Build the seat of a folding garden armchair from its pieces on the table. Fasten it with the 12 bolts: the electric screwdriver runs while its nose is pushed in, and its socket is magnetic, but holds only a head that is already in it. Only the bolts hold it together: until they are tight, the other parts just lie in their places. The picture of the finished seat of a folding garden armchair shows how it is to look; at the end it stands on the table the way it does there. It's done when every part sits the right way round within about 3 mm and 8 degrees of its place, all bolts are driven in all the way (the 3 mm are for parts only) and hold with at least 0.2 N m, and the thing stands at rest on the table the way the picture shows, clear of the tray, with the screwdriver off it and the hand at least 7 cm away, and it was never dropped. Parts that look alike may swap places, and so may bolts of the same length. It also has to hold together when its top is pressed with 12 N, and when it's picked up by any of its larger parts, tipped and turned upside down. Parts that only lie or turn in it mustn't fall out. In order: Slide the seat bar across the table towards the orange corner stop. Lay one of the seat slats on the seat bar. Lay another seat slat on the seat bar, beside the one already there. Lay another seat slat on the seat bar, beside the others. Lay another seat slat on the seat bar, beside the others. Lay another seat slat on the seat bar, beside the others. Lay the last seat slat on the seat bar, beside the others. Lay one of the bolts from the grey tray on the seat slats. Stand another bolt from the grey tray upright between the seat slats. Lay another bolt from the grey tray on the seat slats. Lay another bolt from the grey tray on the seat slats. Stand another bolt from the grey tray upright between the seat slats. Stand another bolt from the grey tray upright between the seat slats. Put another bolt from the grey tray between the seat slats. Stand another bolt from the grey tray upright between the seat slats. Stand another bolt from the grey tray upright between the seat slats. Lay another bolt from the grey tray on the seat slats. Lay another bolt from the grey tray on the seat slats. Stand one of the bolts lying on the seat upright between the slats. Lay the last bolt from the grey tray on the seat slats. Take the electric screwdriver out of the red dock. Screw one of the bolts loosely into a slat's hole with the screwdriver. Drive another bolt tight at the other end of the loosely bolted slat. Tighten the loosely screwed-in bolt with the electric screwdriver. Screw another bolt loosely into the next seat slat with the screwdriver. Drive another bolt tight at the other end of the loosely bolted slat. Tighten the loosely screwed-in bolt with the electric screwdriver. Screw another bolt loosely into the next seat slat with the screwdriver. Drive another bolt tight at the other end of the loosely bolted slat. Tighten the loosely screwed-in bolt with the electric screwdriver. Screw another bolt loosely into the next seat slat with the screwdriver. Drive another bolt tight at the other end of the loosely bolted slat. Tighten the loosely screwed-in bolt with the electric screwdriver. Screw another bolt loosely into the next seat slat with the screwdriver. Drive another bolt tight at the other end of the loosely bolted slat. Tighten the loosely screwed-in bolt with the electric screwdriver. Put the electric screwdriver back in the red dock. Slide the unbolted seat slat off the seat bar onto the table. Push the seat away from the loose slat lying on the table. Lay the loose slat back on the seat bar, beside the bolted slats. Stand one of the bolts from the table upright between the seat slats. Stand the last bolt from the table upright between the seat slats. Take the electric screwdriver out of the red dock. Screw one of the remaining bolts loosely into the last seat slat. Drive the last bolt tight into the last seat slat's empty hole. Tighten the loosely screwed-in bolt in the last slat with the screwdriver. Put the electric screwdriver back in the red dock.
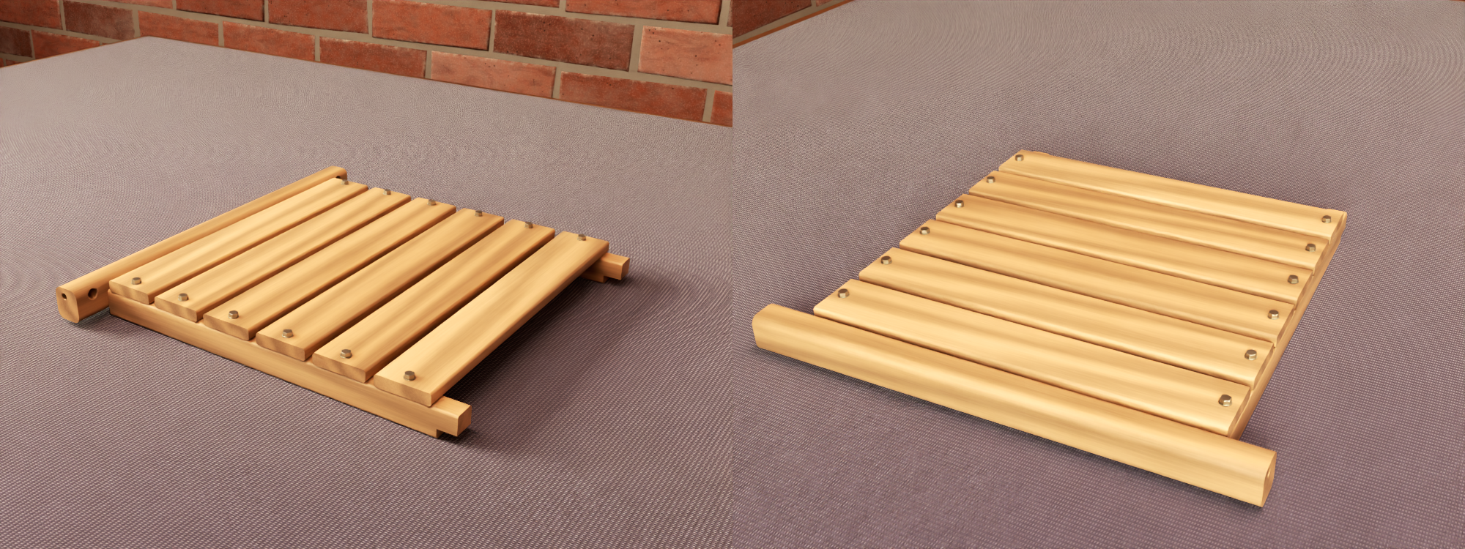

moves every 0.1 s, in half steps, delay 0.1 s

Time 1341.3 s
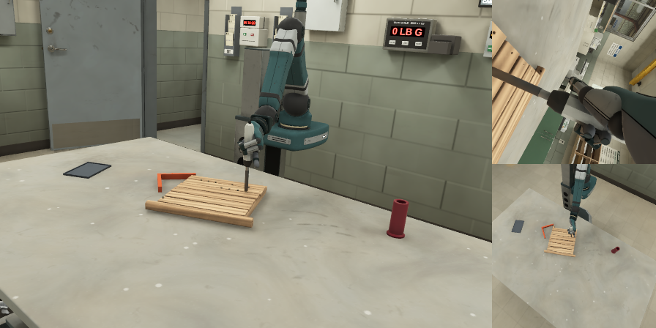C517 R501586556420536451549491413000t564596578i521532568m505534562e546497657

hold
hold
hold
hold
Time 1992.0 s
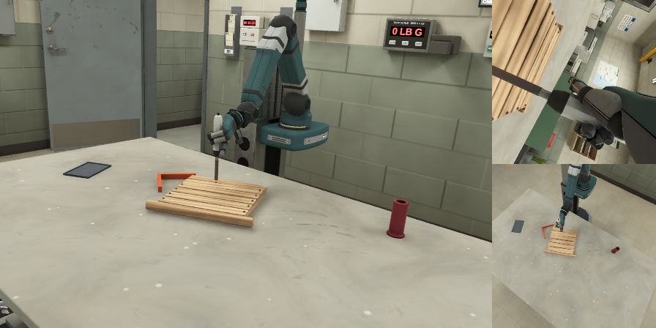C517 R476584576412534468531489405000t565596579i522532568m504534559e539495665

R502504500
hold
R502502500
hold
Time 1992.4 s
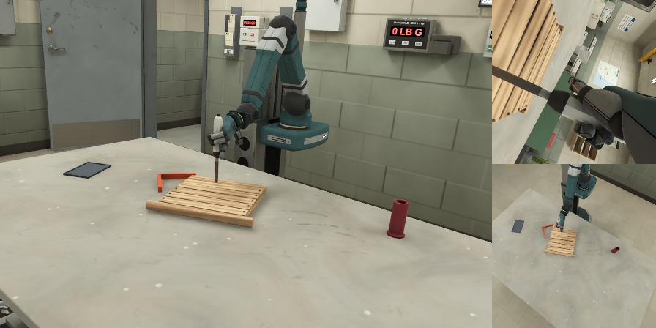C517 R476585576412534467531489405000t565596579i522532568m504534559e539495664

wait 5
R500502500
hold
R500502500
hold
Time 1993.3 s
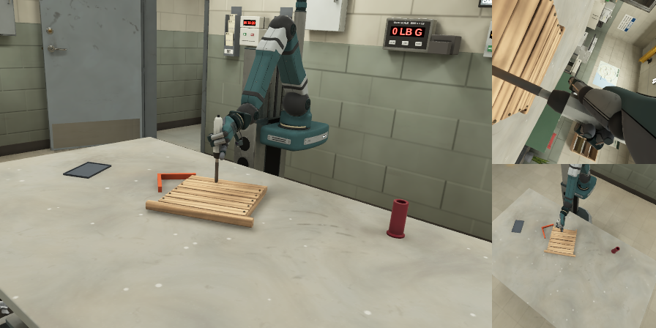C517 R476586576412534467531489405000t565596579i522532568m504534559e539496664

hold
hold
hold
hold
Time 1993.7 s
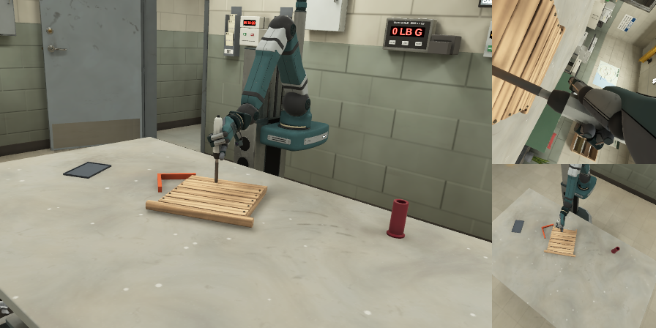C517 R476586576412534467531489405000t565596579i522532568m504534559e539496664

R502500500
R502502500
R500508500
R498512500
R500508500
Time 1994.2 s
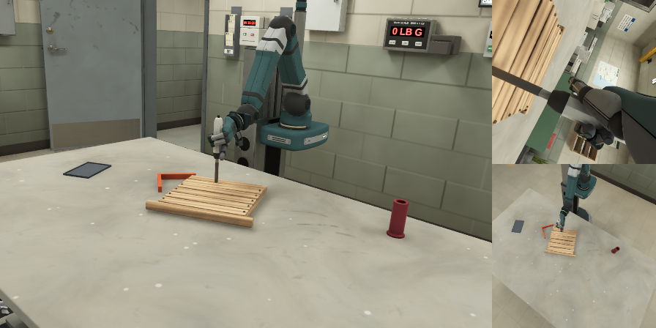C517 R476586576412534467531489405000t565596579i521532568m504534559e539496663

R502498502
R502496502
hold
hold
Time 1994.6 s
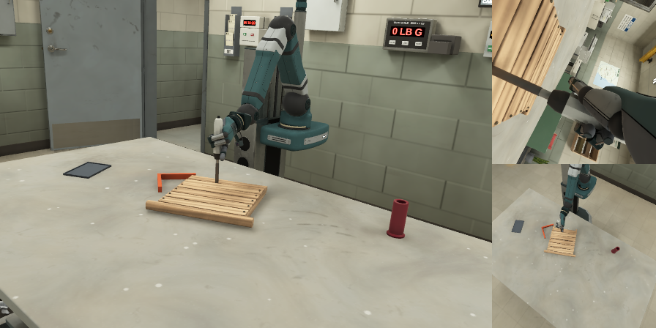C517 R476587576412534467531489405000t565596579i522532568m504534559e539496663

hold
hold
hold
hold
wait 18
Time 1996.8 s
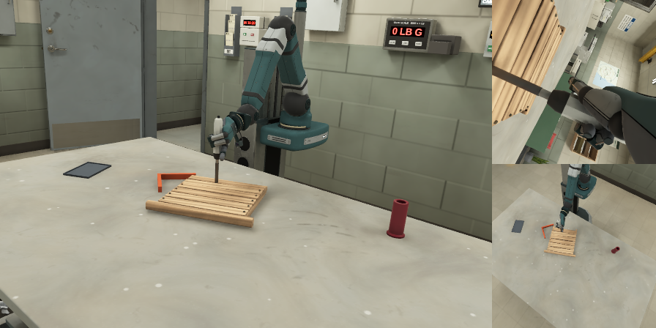C517 R476586576412534467531489405000t565596579i522532568m504534559e539496663

hold
hold
hold
hold
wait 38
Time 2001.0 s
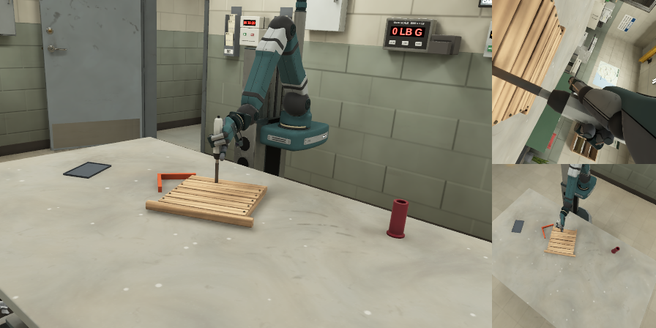C517 R476586576412534467531489405000t565596579i522532568m504534559e539496663

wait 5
R502496500
R504492502
R506492506502500500500
R506496512
R504500516
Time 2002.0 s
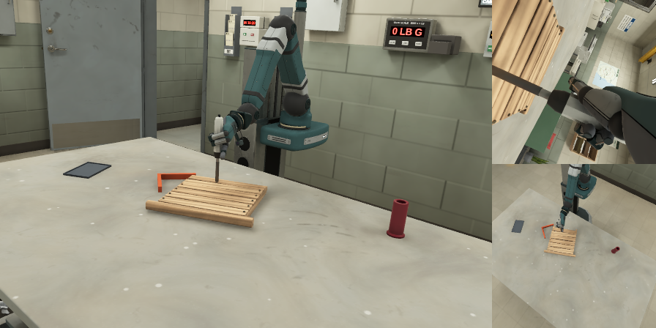C517 R476585577412533467531490406000t565596579i522532568m504534559e539495664

R504502516
R506502512
R510500506
R522498494500496498500
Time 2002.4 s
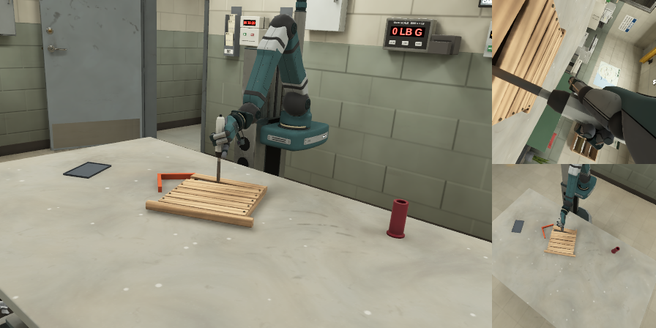C517 R478586580411533468531490405000t565596579i522532568m504534559e540494666

R536498482500492500500
R546500476500490500500
R554500474500488498500
R558498476500488498500
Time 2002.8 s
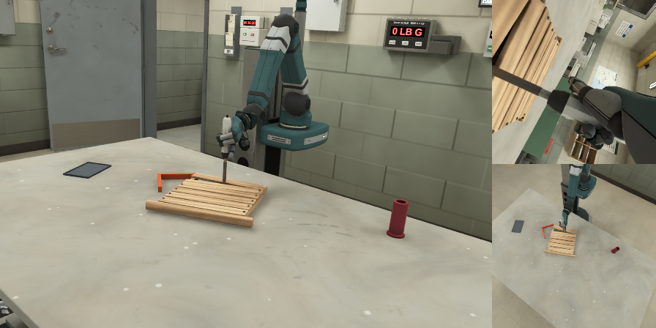C517 R485586576413533463536490407000t565596579i522532568m504534559e543494665

R558498476500488500500
R558500476500488500500
R558500474500488498500
R550498482500490498500
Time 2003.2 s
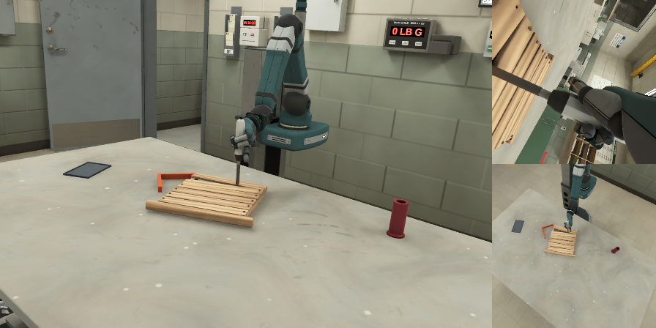C517 R495586572416533456543490410000t565596579i522532568m504534559e545494664

R536496496
R522498508500496500500
R516498510
R514498512
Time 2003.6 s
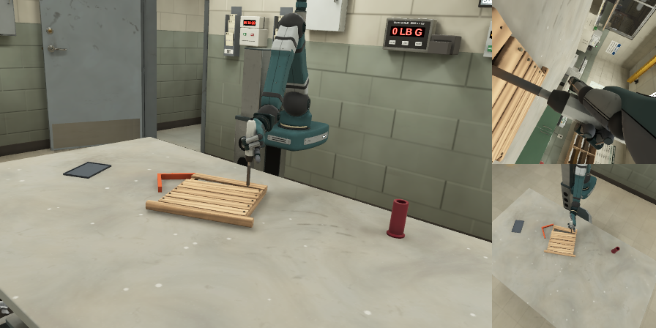C517 R503586570419533452547490412000t565596579i522532568m504534559e548493664

R512498512502498498500
R512500514
R512500514
R508498510
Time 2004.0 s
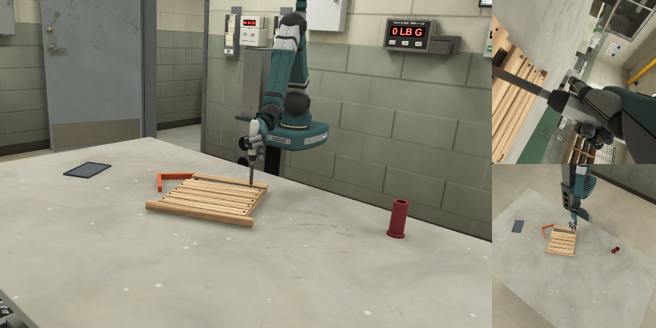C517 R505586573419534452548490413000t565596579i522532568m504534559e549492666

hold
hold
hold
hold
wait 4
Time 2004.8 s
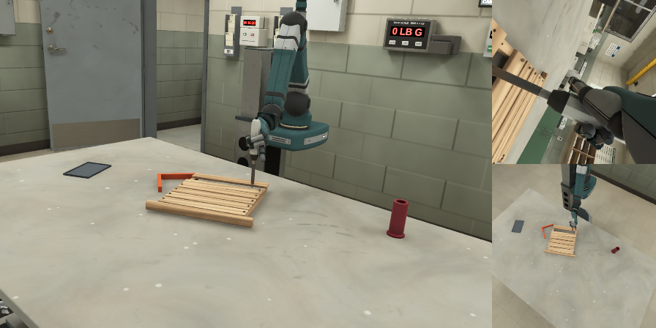C517 R506586574419534451548490413000t565596579i522532568m504534559e549491667

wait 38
R500496496
R500494494
hold
hold
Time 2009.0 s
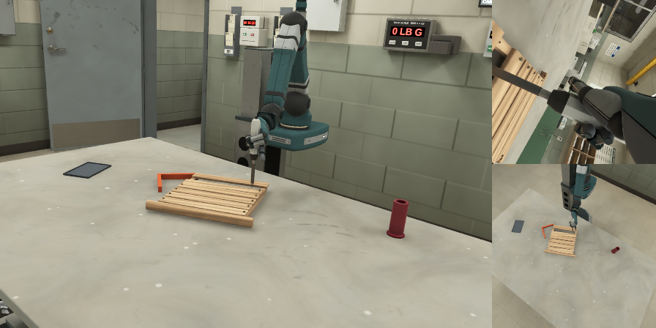C517 R506585573419534451548490413000t565596579i522532568m504534559e549491667

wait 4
R500498500
R500492500
R500476500
R492462500500502500500
R474462504500506500500
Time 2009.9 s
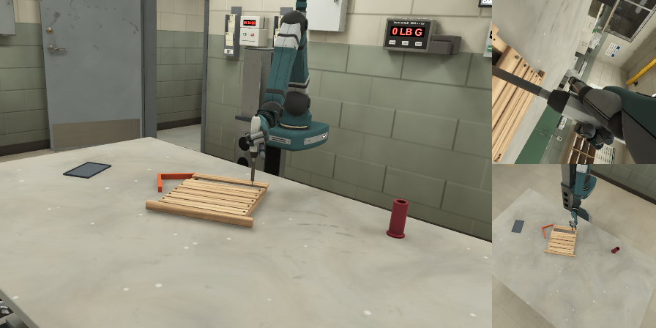C517 R506582573419534451548490413000t565596579i522532568m504534559e550491668

R450472506500510500500
R430484506500514498500
R418494508500516498500
R414496508500516500500
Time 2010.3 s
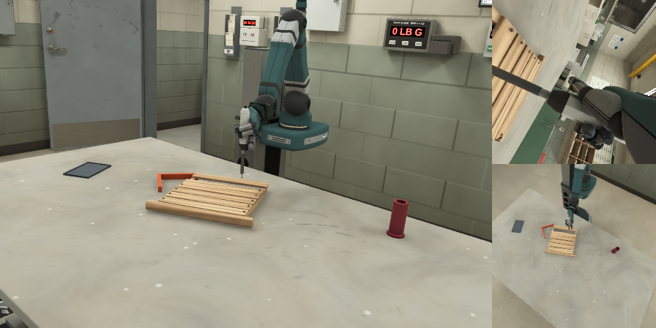C517 R492577574415534459540490409000t565596579i522532568m504534559e548490671

R416496508500516500500
R414498510500516500500
R412500512500516500500
R410500510500516500500
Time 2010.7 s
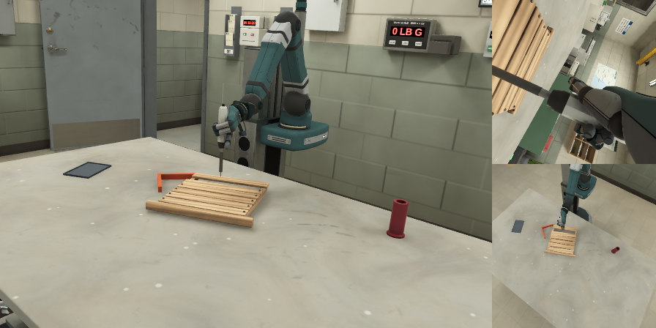C517 R477577576412533467532490406000t565596579i522532568m504534559e543491670

R410498510500514498500
R410500510500514498500
R418502510500512500500
R440510506500508500500
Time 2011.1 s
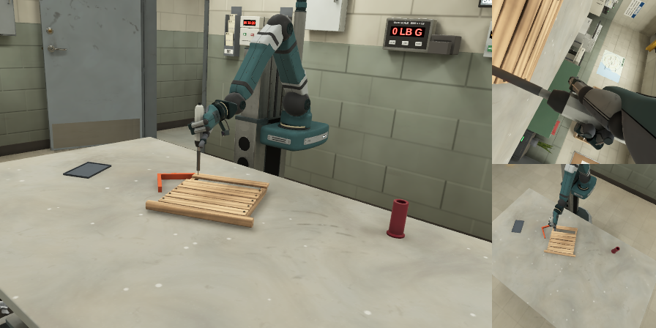C517 R458577578409534476521490403000t565596579i522532568m504534559e536495667

R466514504500506500500
R486510502
R498508500
R500504498
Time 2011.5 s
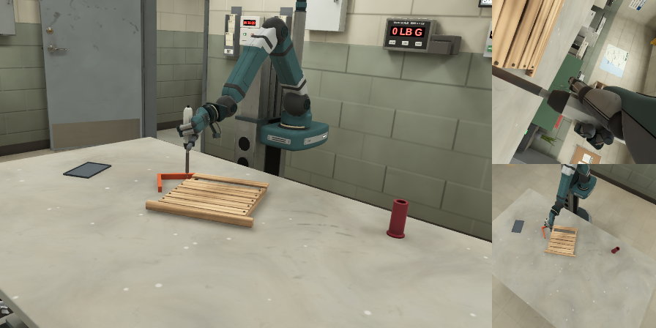C517 R452580579408533479518490402000t565596579i522532568m504534559e532498665

R500504498
R500504500
R502504500
hold
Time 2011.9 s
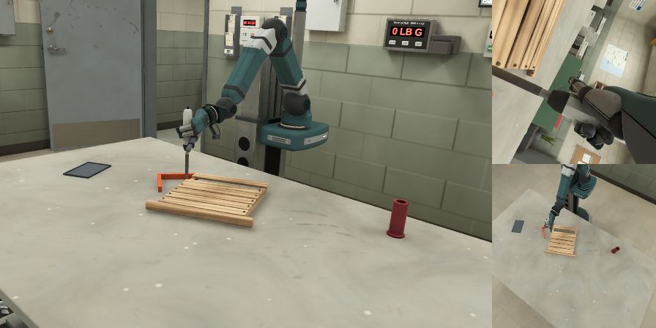C517 R451581578408533479518490402000t565596579i522532568m504534559e531498664

hold
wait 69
R500500500
R500502500
hold
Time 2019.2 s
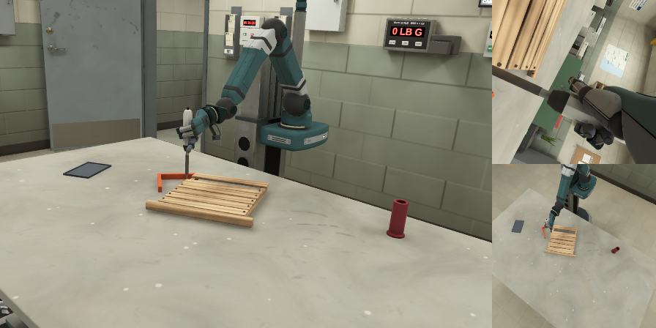C517 R452581578408533479518490402000t565596579i522532568m504534559e531499664

R502502500
hold
R502502500
R502502500
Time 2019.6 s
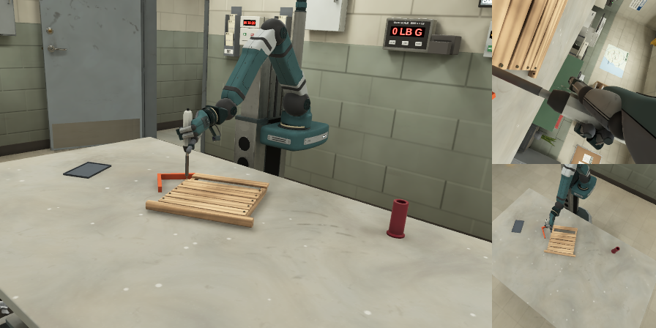C517 R452582578408533479518490402000t565596579i522532568m504534559e531499664

R502502502
hold
hold
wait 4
R500498498
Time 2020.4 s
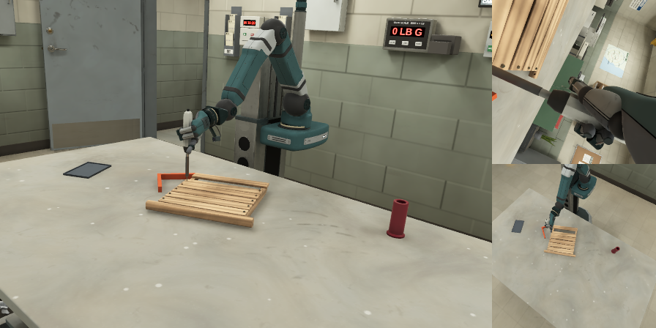C517 R452583579408533479518490402000t565596579i522532568m504534559e531499664

hold
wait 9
R500500500
R500502500
R500504500
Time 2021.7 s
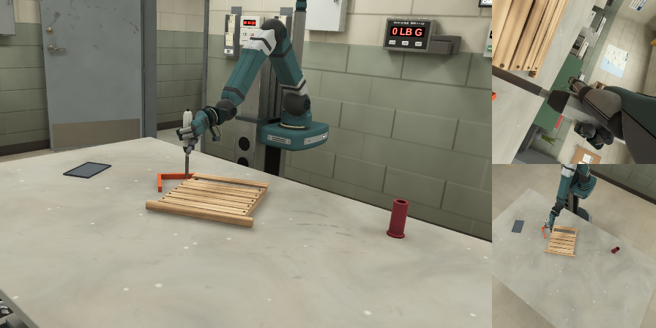C517 R451583578408533479518490402000t565596579i522532568m504534559e531499663

hold
hold
R502500500
hold
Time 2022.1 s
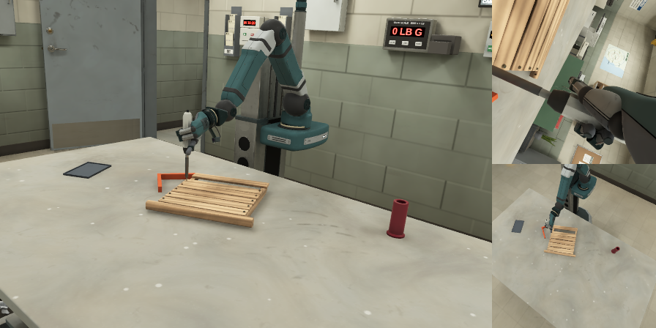C517 R451583578408533479518490402000t565596579i522532568m504534559e530499663

hold
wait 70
R502498502
R502500504
R502500504
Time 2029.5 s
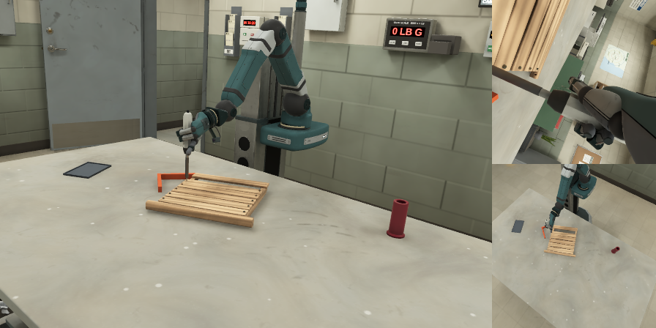C517 R452583578408533479518490402000t565596579i522532568m504534559e530499663

R502500504
hold
R502500504
R502502504
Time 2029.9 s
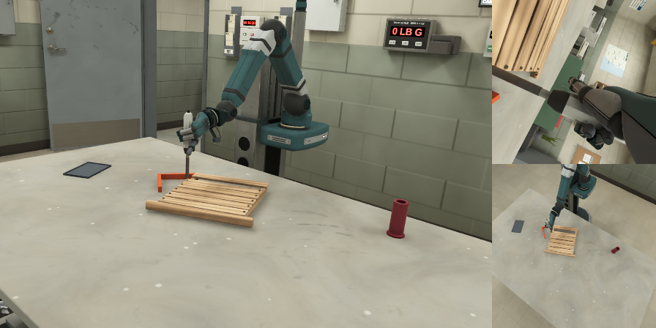C517 R452584579408533479518490402000t565596579i522532568m504534559e531499663

R502502504
hold
R502500502
R502500502
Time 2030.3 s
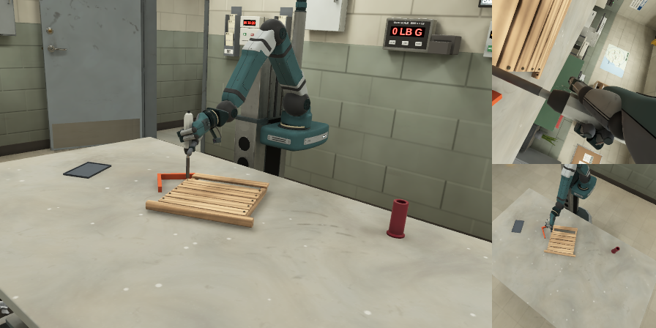C517 R452584580408533480518490402000t565596579i522532568m504534559e530499663

hold
R500500500
R502502498
hold
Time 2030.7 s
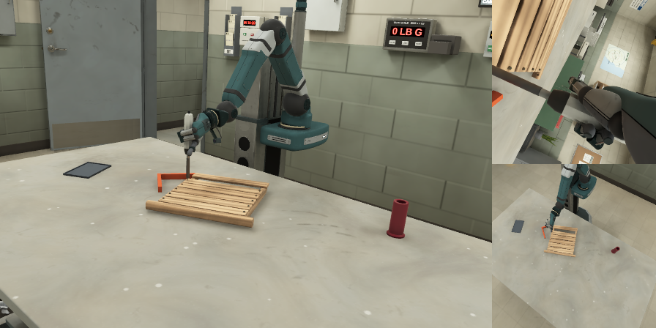C517 R452585580408533480518490402000t565596579i522532568m504534559e530499663

R502500498
R500500498
hold
hold
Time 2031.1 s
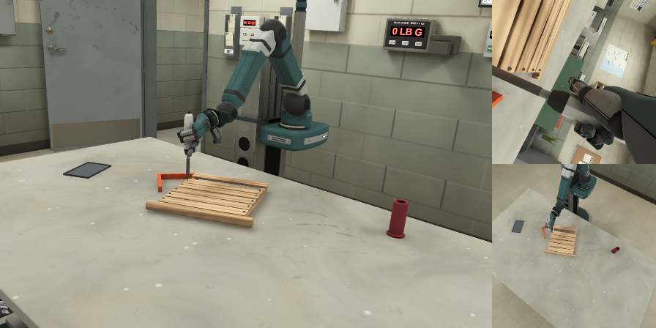C517 R452585580408533479518490402000t565596579i522532568m504534559e530500663

hold
hold
hold
hold
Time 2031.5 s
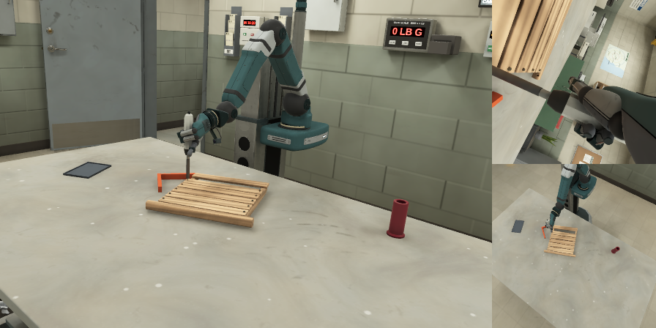C517 R452585580408533479518490402000t565596579i522532568m504534559e530500663

hold
hold
hold
hold
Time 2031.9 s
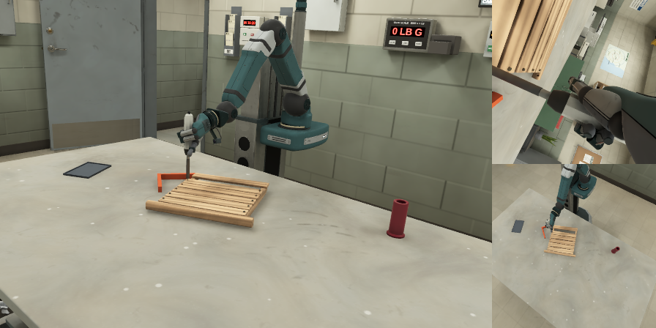C517 R452585580408533479518490402000t565596579i522532568m504534559e530500663

hold
hold
hold
hold
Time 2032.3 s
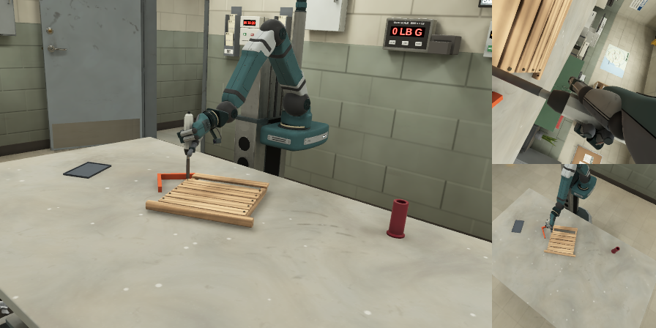C517 R452585580408533479518490402000t565596579i522532568m504534559e530500663

hold
hold
hold
hold
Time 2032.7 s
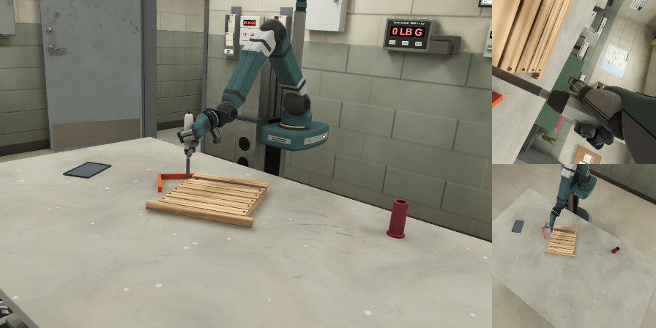C517 R452585580408533479518490402000t565596579i522532568m504534559e530500663

hold
hold
hold
hold
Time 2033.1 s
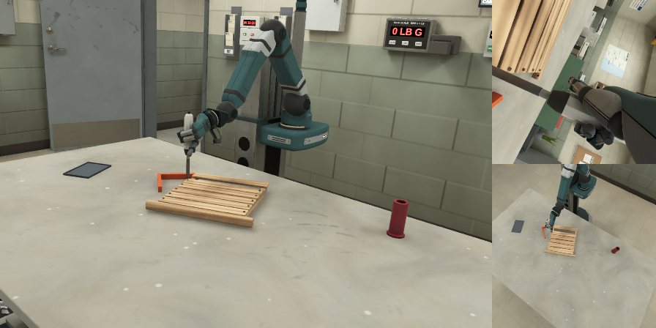C517 R452585580408533479518490402000t565596579i522532568m504534559e530500663

hold
hold
hold
hold
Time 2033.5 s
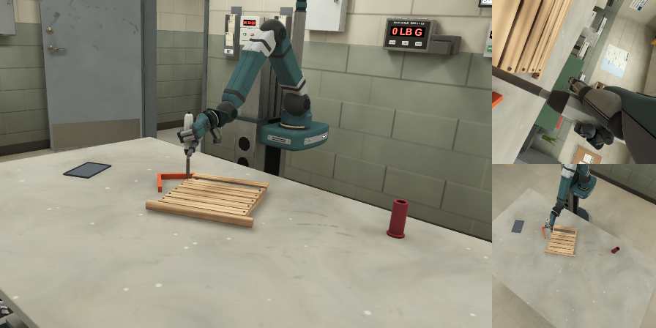C517 R452585580408533479518490402000t565596579i522532568m504534559e530500663

hold
hold
hold
hold
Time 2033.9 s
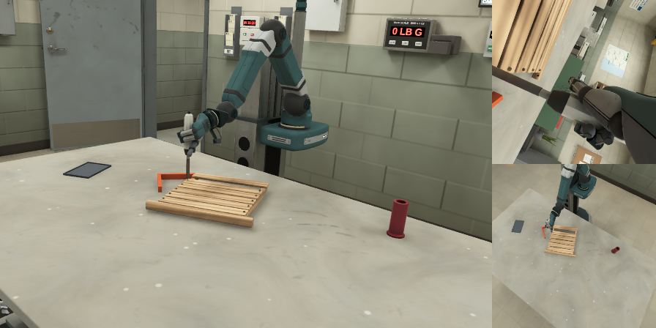C517 R452585580408533479518490402000t565596579i522532568m504534559e530500663

hold
hold
hold
hold
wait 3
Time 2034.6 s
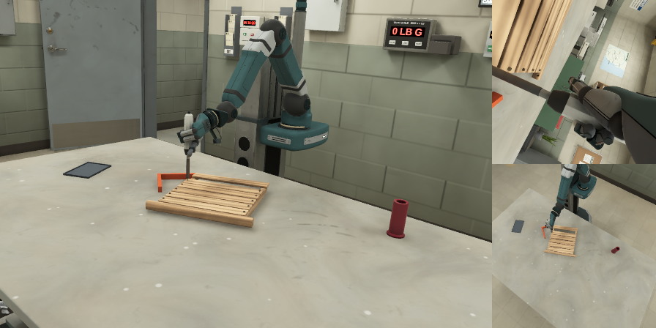C517 R452585580408533479518490402000t565596579i522532568m504534559e530500663

hold
hold
hold
hold
